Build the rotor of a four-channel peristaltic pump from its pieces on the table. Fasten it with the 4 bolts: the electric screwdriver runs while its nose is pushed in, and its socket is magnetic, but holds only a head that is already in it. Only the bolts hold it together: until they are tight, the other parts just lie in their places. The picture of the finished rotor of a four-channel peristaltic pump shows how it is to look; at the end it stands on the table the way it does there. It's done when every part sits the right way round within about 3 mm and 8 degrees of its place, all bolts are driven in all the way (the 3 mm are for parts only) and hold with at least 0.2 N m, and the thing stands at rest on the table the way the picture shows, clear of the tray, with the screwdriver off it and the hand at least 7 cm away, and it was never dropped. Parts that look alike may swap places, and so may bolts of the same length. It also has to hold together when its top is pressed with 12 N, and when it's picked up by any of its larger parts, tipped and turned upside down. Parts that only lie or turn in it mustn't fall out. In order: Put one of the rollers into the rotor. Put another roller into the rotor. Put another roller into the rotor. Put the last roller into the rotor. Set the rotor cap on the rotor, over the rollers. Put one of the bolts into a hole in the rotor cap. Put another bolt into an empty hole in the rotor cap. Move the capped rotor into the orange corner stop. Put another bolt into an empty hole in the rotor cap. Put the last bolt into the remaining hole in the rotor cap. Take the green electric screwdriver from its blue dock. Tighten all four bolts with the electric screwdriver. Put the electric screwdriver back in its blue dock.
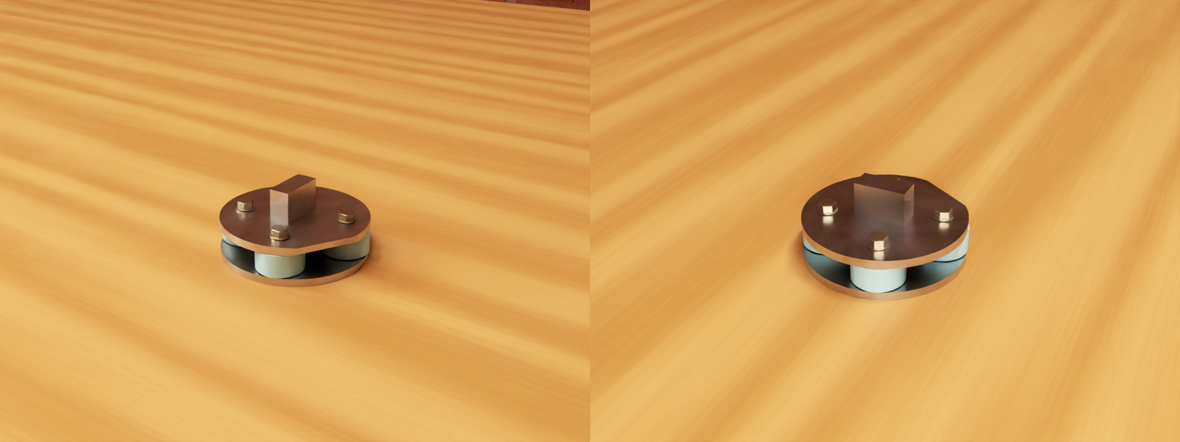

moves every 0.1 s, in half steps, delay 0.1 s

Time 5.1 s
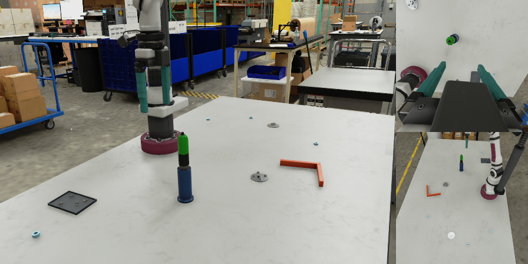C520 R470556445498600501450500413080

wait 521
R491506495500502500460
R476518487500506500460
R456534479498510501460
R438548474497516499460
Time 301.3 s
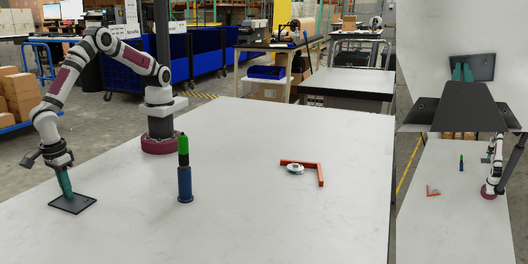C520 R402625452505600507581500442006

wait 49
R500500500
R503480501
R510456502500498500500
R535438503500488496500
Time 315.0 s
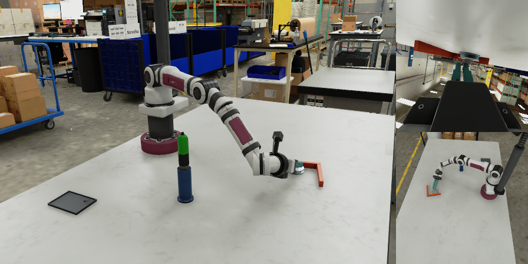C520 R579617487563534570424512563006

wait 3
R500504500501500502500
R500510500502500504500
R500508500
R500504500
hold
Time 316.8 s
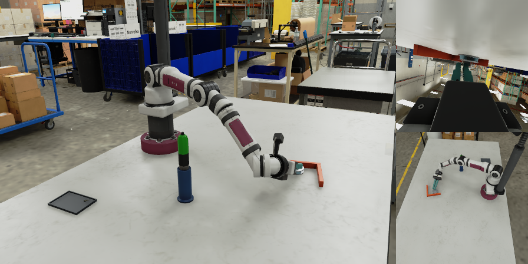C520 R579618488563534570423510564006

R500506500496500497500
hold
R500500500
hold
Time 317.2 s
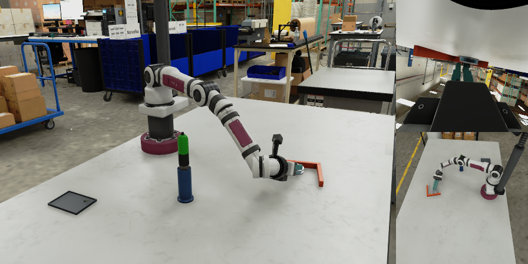C520 R579619488563534569424512563006

hold
hold
hold
hold
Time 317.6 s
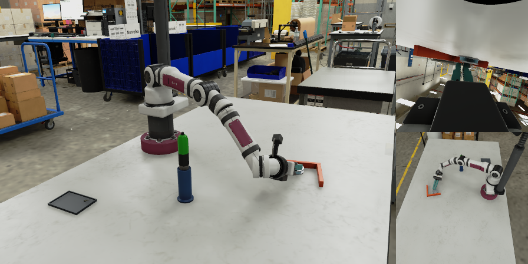C520 R579619488563534569424512563006

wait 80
R500500500500500500515
R500500500500500500505
hold
hold
hold
hold
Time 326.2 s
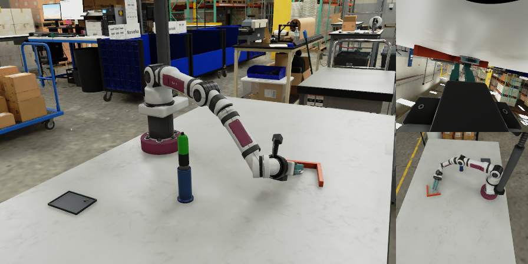C520 R579619488563534570424512563011

R496492495
R488474486
R473456477494498496500
R449446474480496492500
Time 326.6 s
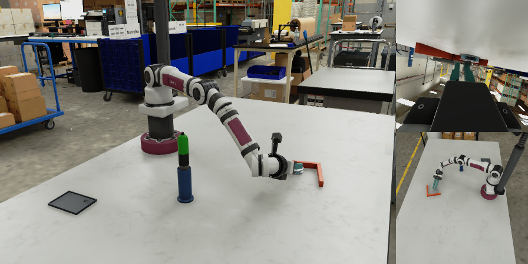C520 R577616486563534569424512563011

R427444473470492488500
R414444480463488485500
R412448483459486484500
R409450482457482485500
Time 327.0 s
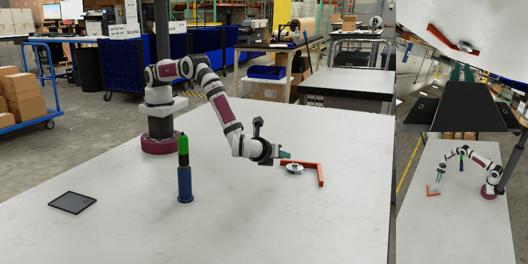C520 R563605481564542564423531556011

R409452482455480484500
R408452481453476485500
R408452481452474488500
R408454481450470489500
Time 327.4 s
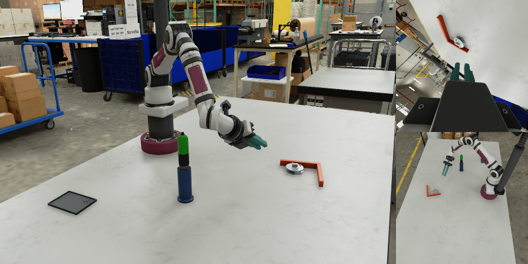C520 R543595476563555555423556531011

R408456481448468490500
R407456479449464492500
R405458480450462493500
R403462479449460496500
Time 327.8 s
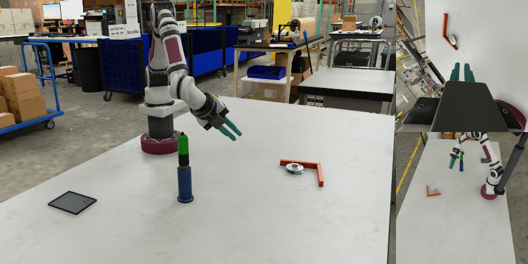C520 R523586471557570543426567490011

R400468478450456498500
R396476480453454501500
R396486480454452502500
R396498480455450504500
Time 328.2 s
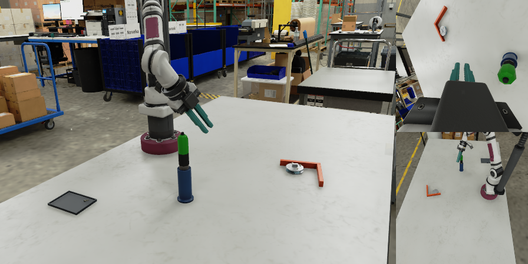C520 R501579466548582531438557446011

R398510479459448507500
R399518480462446510500
R398528479465446510500
R397538477468446511500
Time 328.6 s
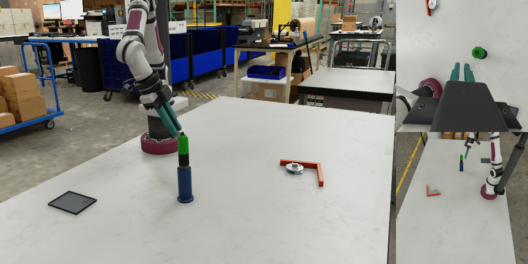C520 R480580461536591520464533413011

R399544476470446512500
R403544479473446513500
R402544481476446514500
R404544482478448515500
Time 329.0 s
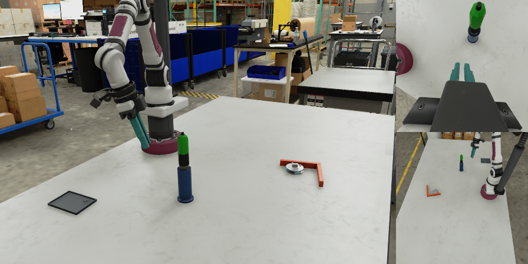C520 R458588456523597511500511401011

R405544480481450516500
R408542476484450517500
R408544476486452516500
R406548477489456514500
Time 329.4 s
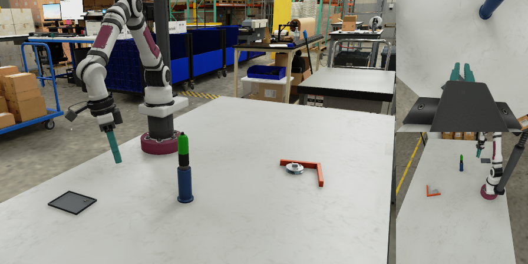C520 R438597451511599504537500407011

R409550478492460515500
R420552481493464512500
R438550488494472510500
R463544493495484509500
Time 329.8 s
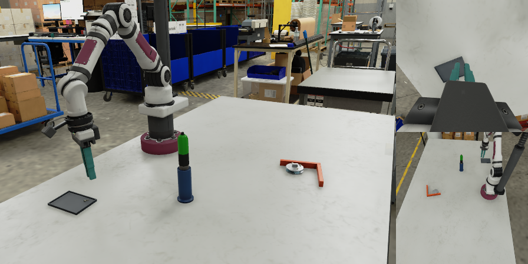C520 R420608447502600501563499422011

R482534495498492505500
R495518498
hold
R500500500498500501500
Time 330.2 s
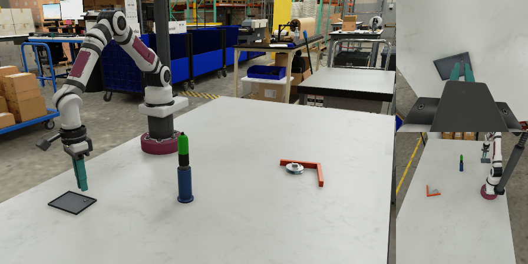C520 R415615447499600499569500427011

hold
hold
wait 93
R499504498
R497526495
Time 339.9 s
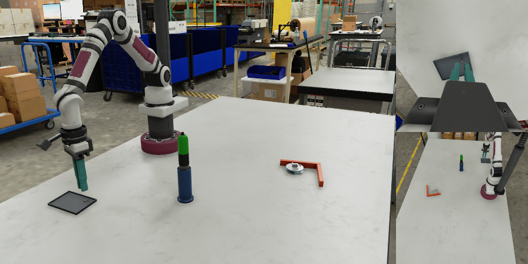C520 R415615447498600499569500427011

R495556494500502500500
R493558495
R495534498
hold
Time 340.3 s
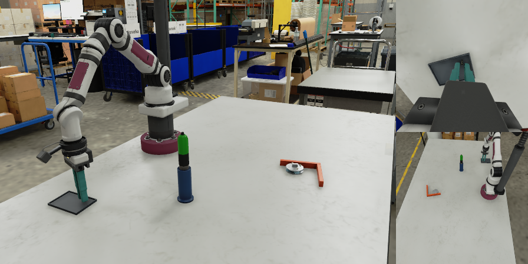C520 R414624445499600499568500427011

R500500500
hold
hold
hold
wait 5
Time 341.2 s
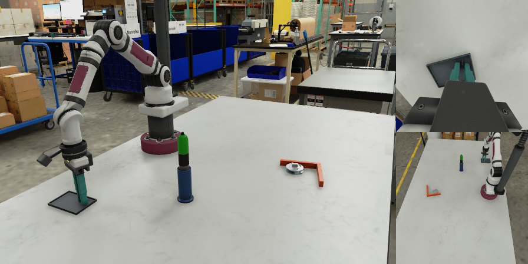C520 R414625445498600499568500427011

hold
hold
hold
hold
hold
R500500500500500500489
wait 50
R502488499500502500500
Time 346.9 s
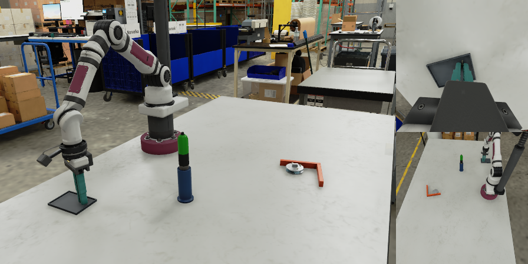C520 R414625445498600499568500427006

R505466497500504500500
R524448490503514496500
R554442483505532491500
R576448478506544486500
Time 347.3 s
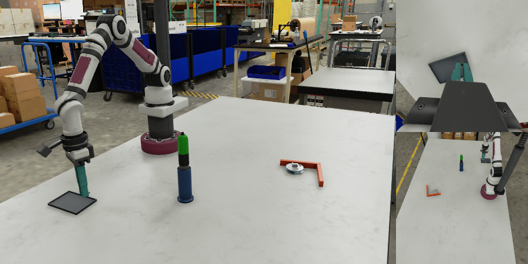C520 R418617444500600499562500421006

R590456478509550482500
R594460478511552481500
R598464481512550483500
R599466483514550482500
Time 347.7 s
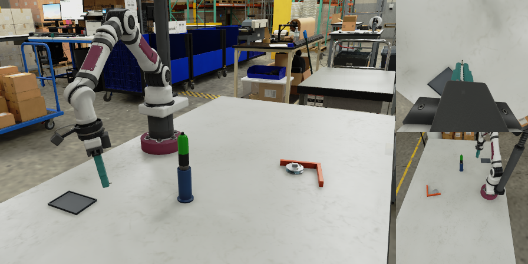C520 R436608439511599504529500404006

R600466486515550481500
R600466491518548482500
R600464495521546483500
R601462497523544484500
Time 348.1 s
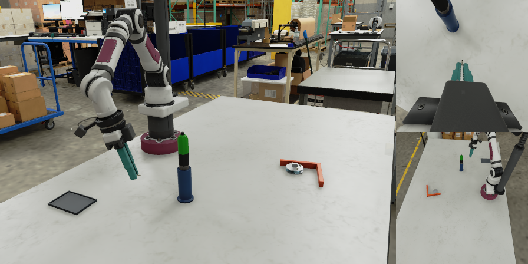C520 R457600437525597509494511401006

R600460500523542484500
R599458503526542485500
R600456504528540484500
R600456509531538485500
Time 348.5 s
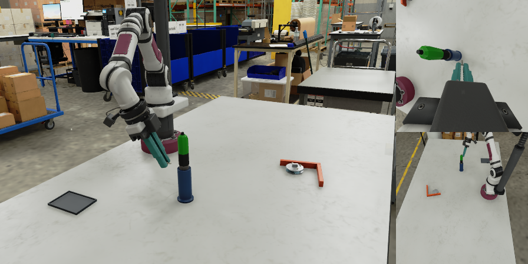C520 R478591437538591516466530411006

R600452513533536486500
R598448519534534488500
R597448521535532490500
R598450528539532490500
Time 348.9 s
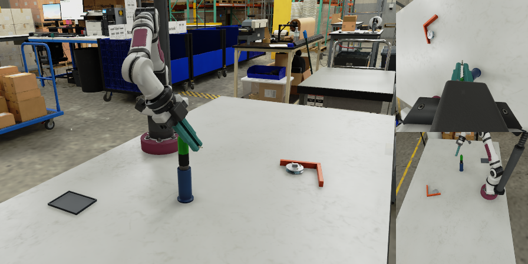C520 R499581441550583525448552432006

R599452534542532490500
R600456540546530493500
R602462544550528493500
R599474547554528496500
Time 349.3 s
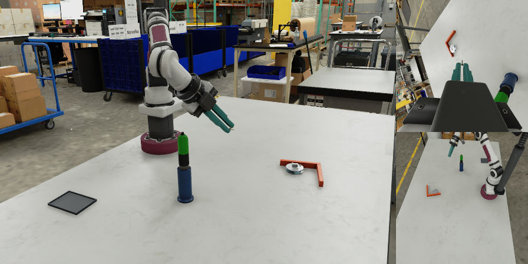C520 R521571449560571536438571465006

R596486551557528499500
R593500553561528501500
R587514551562526503500
R577530549561526506500
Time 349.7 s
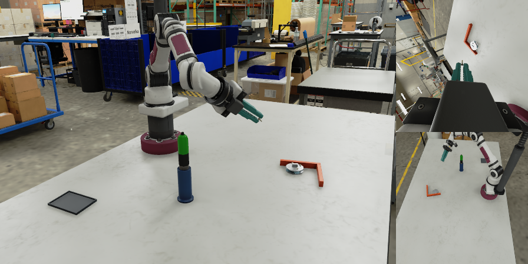C520 R542569461569553550435576510006

R568548549561528510500
R560562546558528514500
R553574545555528517500
R548582543554528520500
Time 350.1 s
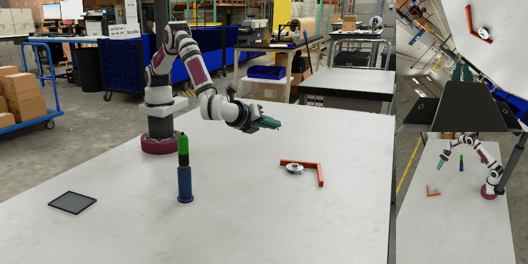C520 R556579472576535555436556552006

R543586543553528521500
R539588543549526523500
R533588544545524524500
R530588543540522523500
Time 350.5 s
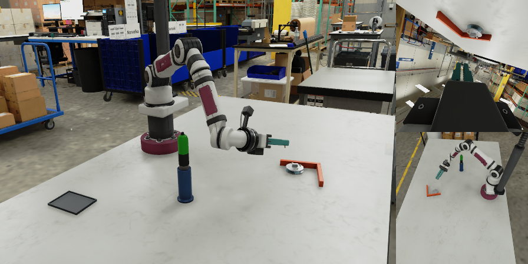C520 R566597481581527552443521579006

R527584540532518520500
R522572531520512514500
R517556521
R510534511
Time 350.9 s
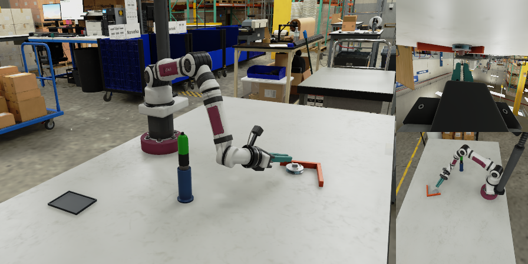C520 R572613489583526549450497587006

R504516505
hold
hold
hold
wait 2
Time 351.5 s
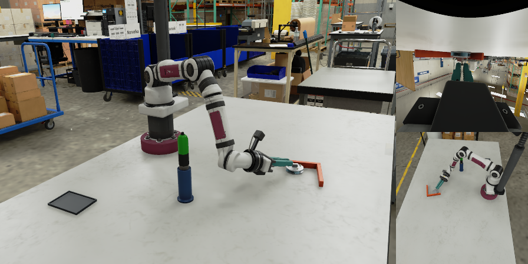C520 R573616490583527548451497587006

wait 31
R503500505
R508502512
R508502512
hold
hold
